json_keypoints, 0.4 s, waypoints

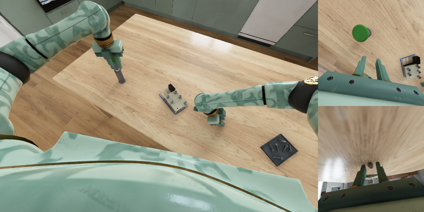R 392 -280 20, -5 -71 -71, 100 -7 0, 29. L 510 301 191, 0 0 -100, 19 -98 0, 29. Base. Camera 126 12 602, 45 9 -89, 19 -98 0
{"right": {"points": [397.5, -195.4, 104.6, 367.9, -278.4, 19.7, 416.3, -281.7, 19.8]}, "left": {"points": [509.6, 301.2, 311.2, 514.6, 277.0, 191.3, 505.3, 324.8, 191.1]}, "base": [0.0, 0.0, 0.000]}

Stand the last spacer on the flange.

{"right": {"points": [398.3, -196.7, 99.5, 367.8, -279.5, 14.6, 416.3, -283.2, 14.8]}, "left": {"points": [509.4, 301.3, 311.4, 514.4, 277.1, 191.5, 505.1, 324.9, 191.3]}, "base": [0.0, 0.1, 0.000]}
